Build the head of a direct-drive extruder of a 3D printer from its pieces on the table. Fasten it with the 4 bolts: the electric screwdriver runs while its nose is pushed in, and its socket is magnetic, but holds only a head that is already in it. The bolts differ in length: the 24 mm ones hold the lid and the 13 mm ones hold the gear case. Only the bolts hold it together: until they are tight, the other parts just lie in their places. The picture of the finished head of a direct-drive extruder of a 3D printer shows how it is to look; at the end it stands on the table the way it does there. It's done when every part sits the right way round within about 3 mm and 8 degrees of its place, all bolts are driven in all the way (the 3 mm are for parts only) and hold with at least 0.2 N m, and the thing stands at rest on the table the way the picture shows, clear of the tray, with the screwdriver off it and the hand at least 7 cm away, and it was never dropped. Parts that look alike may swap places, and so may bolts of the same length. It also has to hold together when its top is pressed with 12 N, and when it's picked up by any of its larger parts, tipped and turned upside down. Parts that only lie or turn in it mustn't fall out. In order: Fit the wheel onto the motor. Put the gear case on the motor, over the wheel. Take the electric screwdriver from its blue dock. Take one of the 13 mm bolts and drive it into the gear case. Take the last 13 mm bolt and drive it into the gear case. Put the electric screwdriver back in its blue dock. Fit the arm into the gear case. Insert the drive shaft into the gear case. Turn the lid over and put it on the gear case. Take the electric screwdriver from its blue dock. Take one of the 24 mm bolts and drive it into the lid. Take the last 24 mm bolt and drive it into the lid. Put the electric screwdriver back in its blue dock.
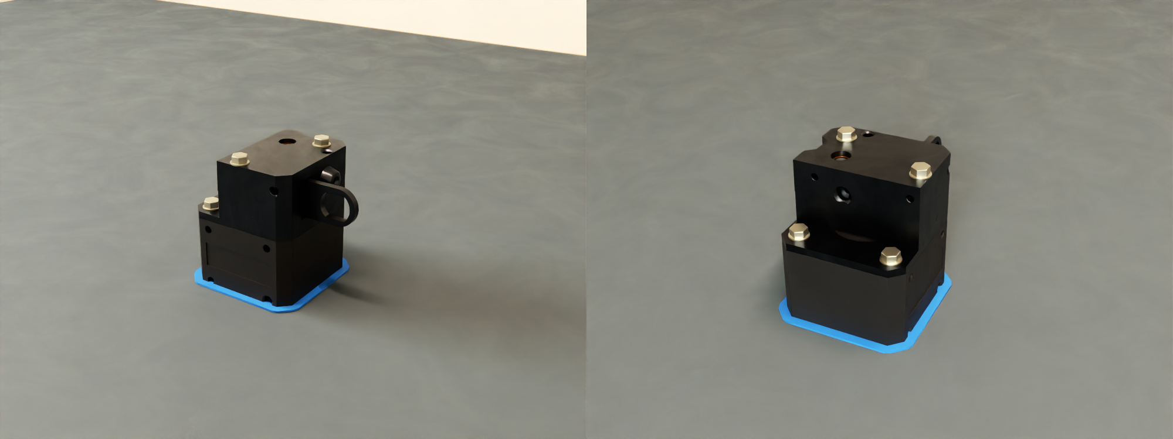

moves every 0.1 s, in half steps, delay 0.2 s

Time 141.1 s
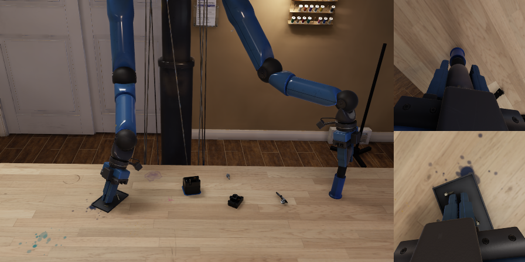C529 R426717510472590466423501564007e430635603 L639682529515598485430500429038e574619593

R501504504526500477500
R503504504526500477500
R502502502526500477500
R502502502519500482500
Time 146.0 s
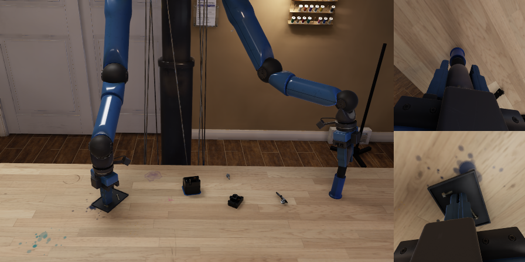C529 R426718510500600500423500564003e426625582 L639682529515598485430500429038e574619594

R498484502 L498434500
R498482502 L500424500
R500480502 L496422501498502498500
R502480502499502496500 L480432501495502495500
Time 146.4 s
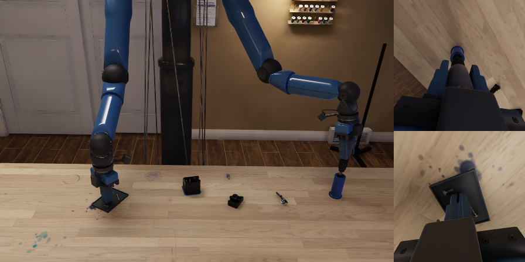C529 R426716510500600499423501564003e426626584 L639673529515598485430500429038e573620594

R509480505501502494500 L458450505493504493500
R514482510500504488500 L433472510486508488500
R521484515499508484500 L413488513483510487500
R526486520501508480500 L399494517484510489500
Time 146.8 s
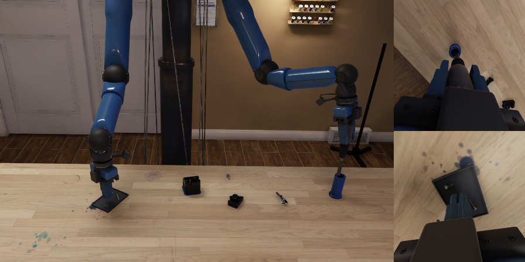C529 R427712511503600499424502565003e426628587 L634658529518597481428500430038e570622595

R528486522502508477500 L398492518486512490500
R528488520502508477500 L399494517488514492500
R530490519504508479500 L399494513489514494500
R531488517504508479500 L398494511489516496500
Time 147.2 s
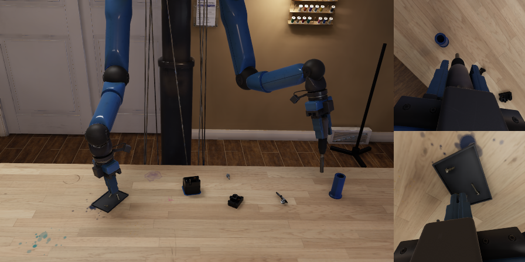C529 R433709515517599499429513569003e425630592 L613656532525592468423499437038e553633608

R531488517506506477500 L397494512491518497500
R530488519506506477500 L397492514494520499500
R526488520506506479500 L397492514494520499500
R528488520508506478500 L397494514494520499500
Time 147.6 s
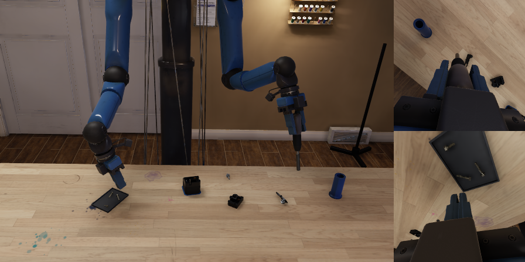C529 R439706519533594502436521574003e424632595 L591655535524588459415498447038e541638621

R529486517508504478500 L397494514496522501500
R528488520508504478500 L399494513496526501500
R526488520510504478500 L397494512496526501500
R526488520511504480500 L395494514496528503500
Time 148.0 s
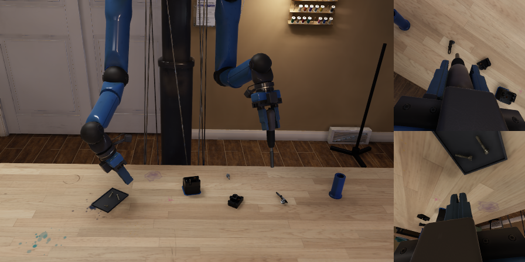C529 R446703523548587505443527578003e423632597 L568654538518586452408497461038e534639633

R525486518511504480500 L391494515496528503500
R526486520511502480500 L391494517496530503500
R523486518511502480500 L394494518496532503500
R523486518513502480500 L393492516496532503500
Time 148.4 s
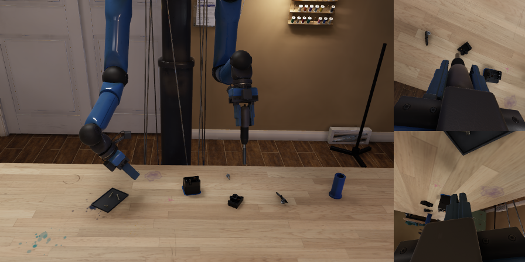C529 R451701527562578510450529582003e423633597 L544653541507585447402496480038e533639642

R523486518513502480500 L393494514498532502500
R523488518513502480500 L393494514496532503500
R521488519513502482500 L393494516497532505500
R519486515511502484500 L392494519497532505500
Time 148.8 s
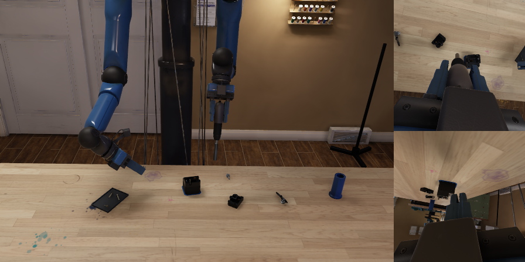C529 R457698531573566516456528585003e422632597 L521651544493583445400494504038e536638646

R518488513511502484500 L392496519496530503500
R516490511510502486500 L391496517497530505500
R512492510508500488500 L395494514497530505500
R510494508508500490500 L409496512499524504500
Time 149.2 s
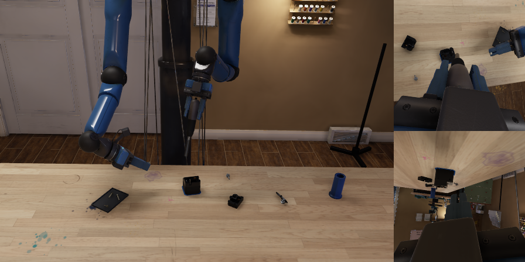C529 R461695535581554521461525588003e422632595 L497651548479582446404493527038e538638644

R507494507507500493500 L424502509499518504500
R505496507505500495500 L454514502498512502500
R505496503 L479520496
R504498501500500498500 L493514495
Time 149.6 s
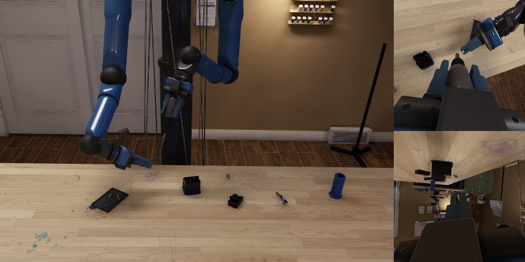C529 R463694536585547523463523590003e422631594 L477650551467580450411491544038e537639639

hold
hold
hold
hold
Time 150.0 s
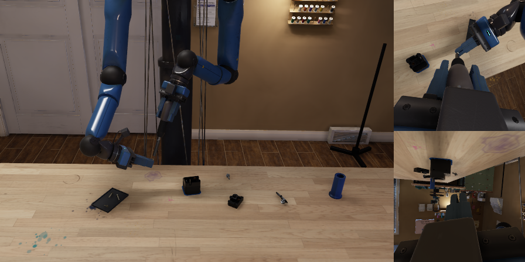C529 R464694537586545524463523590003e422631594 L475654550466580450412491546038e537639638

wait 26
L498498500
L496500499
L496504499
L496504499
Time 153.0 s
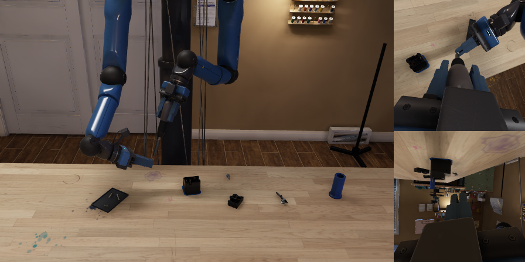C529 R464694537586545524463523590003e422631594 L474654550466580450412491546038e537639638

R498498500 L498504498
L498504498
L498504500
L498502500
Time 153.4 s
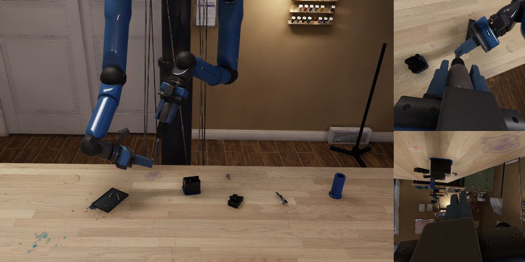C529 R464693537586545524463523590003e422631594 L473655549466580450412491546038e536639637

L500502500
L500504498
L500506498
L500506498
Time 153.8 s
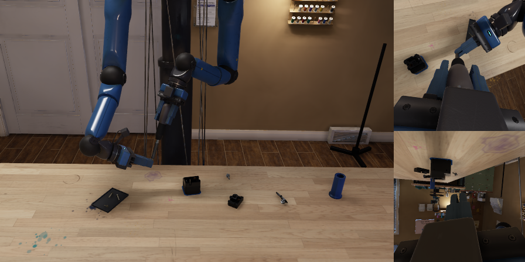C529 R464693537586545524463523590003e422631594 L473656549466580450412491546038e536639638

R502496502 L498506498
L498506498
L498506500
R502496502502500498500
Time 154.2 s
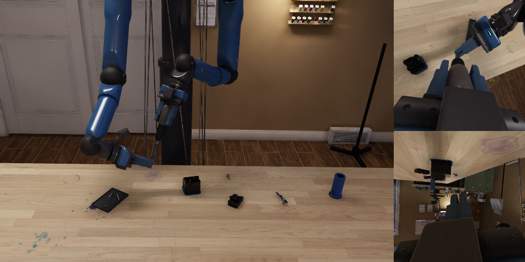C529 R464694537586546523463522590003e422631594 L473657548466580450412491546038e536639637

R500496502
L498502500
L498504498
L497504496
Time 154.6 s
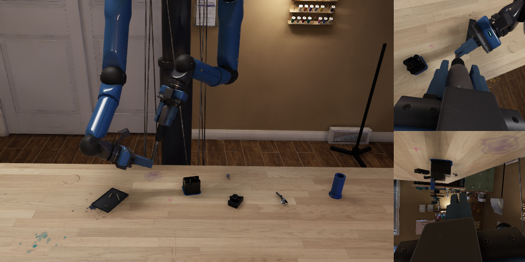C529 R464694537586546523463522590003e422631594 L473657548466580450412491546038e536639638

hold
L500502498
hold
L500502500
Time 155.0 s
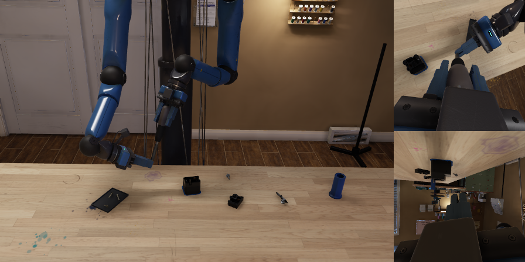C529 R464694537586546523464522591002e421631594 L473657548466580451412491546038e536639637

L500502502
L498504502
hold
L496502501
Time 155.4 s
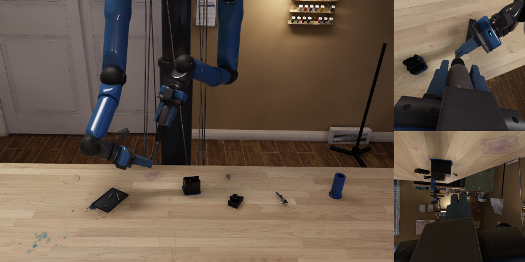C529 R464694537586546523464522590002e421631594 L473657548466580450412491546038e536639637

hold
hold
L500502500
L502500500
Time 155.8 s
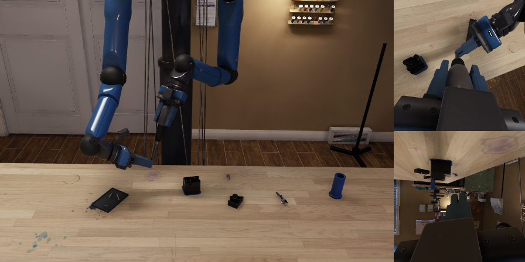C529 R464694537586546523463522590002e421631594 L472658548467580450411492546038e536639637

L502498502
R502496502 L500496502
L500496502
hold
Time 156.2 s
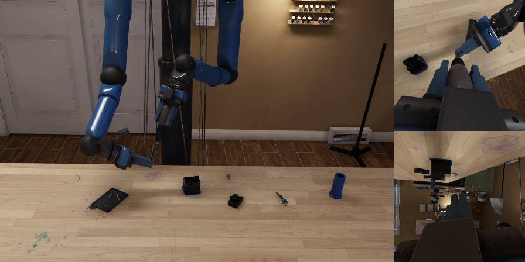C529 R464694537586545524463522590002e422631594 L473657548466580450412491546038e536639638

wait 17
R500500500500500500514
R500500500500500500512
hold
hold
hold
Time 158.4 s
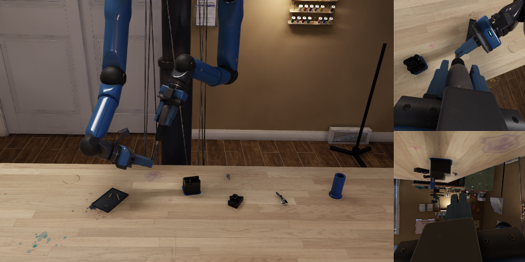C529 R464694537586545524463522590004e422631594 L473657549466580450412491546038e536639638

hold
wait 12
R492494499 L501494504
R479488496500500500504 L503488506
R465490486502506510500 L511484506502500500500
